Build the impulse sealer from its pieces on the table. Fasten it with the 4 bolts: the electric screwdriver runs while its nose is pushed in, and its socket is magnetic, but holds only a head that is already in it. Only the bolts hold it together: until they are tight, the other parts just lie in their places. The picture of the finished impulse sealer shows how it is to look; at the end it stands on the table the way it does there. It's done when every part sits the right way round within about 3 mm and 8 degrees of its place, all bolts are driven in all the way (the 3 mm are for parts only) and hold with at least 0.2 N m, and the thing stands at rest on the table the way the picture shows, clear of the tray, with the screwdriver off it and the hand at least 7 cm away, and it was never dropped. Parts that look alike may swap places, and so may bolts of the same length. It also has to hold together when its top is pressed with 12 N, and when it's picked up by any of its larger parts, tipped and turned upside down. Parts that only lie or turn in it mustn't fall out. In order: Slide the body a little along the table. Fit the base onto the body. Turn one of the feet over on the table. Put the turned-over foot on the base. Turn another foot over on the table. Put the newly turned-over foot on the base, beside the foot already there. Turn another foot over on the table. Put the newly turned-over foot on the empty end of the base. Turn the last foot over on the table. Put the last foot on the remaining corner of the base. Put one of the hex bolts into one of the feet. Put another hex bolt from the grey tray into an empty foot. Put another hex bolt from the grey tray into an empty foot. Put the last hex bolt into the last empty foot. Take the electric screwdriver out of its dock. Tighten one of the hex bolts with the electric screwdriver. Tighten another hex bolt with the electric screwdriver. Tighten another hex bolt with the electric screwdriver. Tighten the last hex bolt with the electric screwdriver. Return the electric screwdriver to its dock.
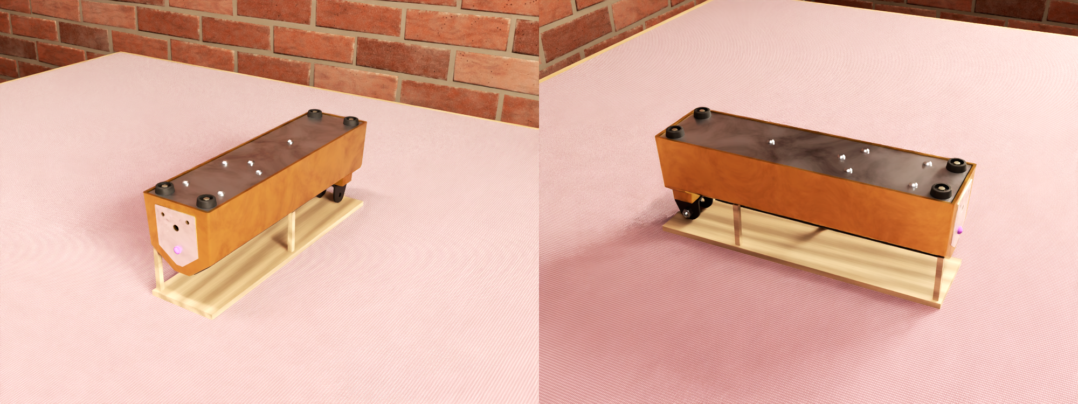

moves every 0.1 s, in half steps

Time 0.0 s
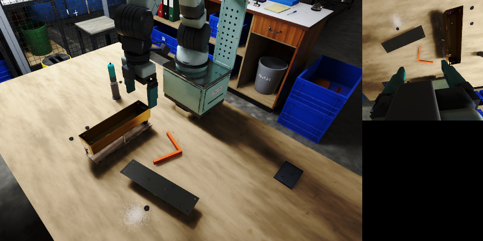C544 R476615390500600500427500568094e505520457

hold
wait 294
R493510507
R481528518
R468548531500498500500
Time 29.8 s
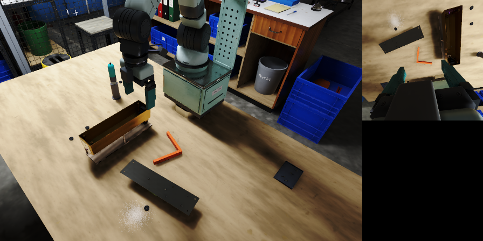C544 R474618392500600500427500568094e504520457

R459566541
R453574547
R452576548500498500500
R446578551
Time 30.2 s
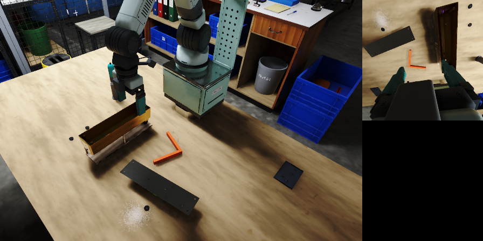C544 R463635403500600500426500567094e498523455

R446576548500498500500
R445576547
R443578546500498500500
R445576544
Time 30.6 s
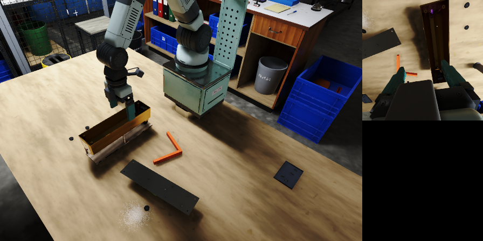C544 R451652413501600500425500566094e487528451

R449578548499498501500
R457566542
R464554535501498501500
R477534522
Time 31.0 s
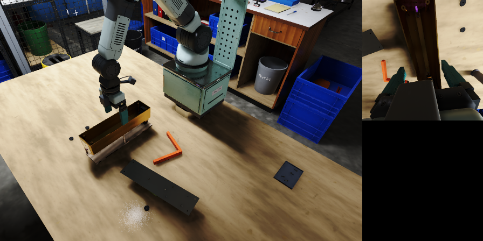C544 R443665421500600500424500565094e475536449

R489518512
R496506504
hold
hold
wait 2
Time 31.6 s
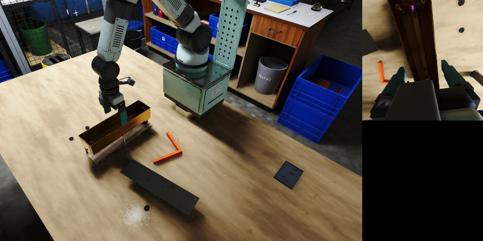C544 R442666422500600500424500565094e473537449

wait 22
R501506501
R500516503500500500494
R500524503
R500528503
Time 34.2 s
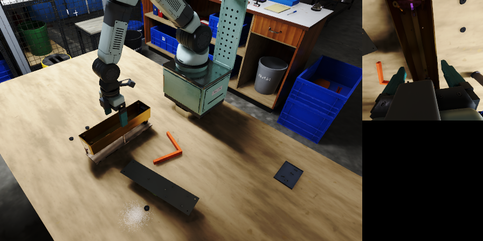C544 R442669422500600500424500565088e472539448

R501526501
R500522503
R500514500
R500508500
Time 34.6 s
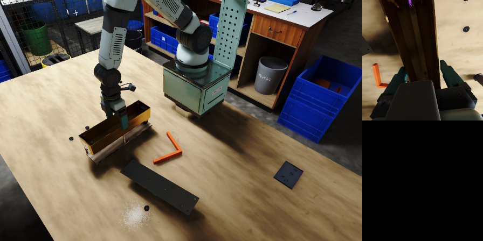C544 R442674422500600500424500565088e469542446

hold
hold
R500500500500500500460
R500500500500500500460
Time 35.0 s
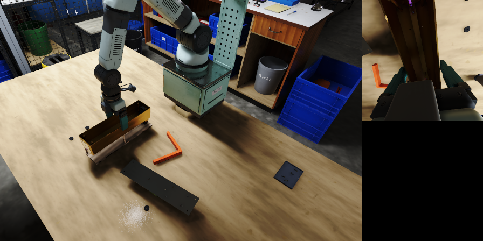C544 R442674422500600500424500565082e469542446

R500500500500500500460
R500500500500500500490
R500500500500500500490
R500500500500500500490
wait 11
R497500497
R493500493
R487500488
